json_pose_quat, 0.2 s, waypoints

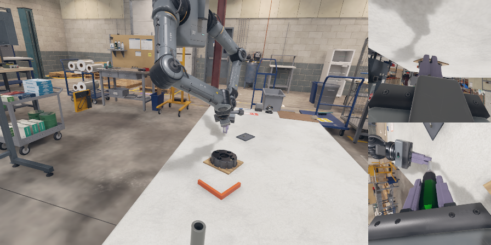R 278 -20 172, -11 78 -61, 47 -50 -72, 28. L 258 128 64, 10 -69 -71, 99 14 0, 4. Base. Camera 525 -1080 549, -40 85 -34, 90 43 4
{"right": {"position": [0.278, -0.020, 0.172], "rotation": [0.436, -0.865, -0.243, -0.059], "gripper": 0.028}, "left": {"position": [0.258, 0.128, 0.064], "rotation": [0.287, 0.608, 0.697, -0.247], "gripper": 0.004}, "base": [0.000, 0.000, 0.000]}

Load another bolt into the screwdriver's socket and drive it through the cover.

{"right": {"position": [0.278, -0.018, 0.170], "rotation": [0.437, -0.864, -0.243, -0.060], "gripper": 0.000}, "left": {"position": [0.257, 0.128, 0.065], "gripper": 0.000}}
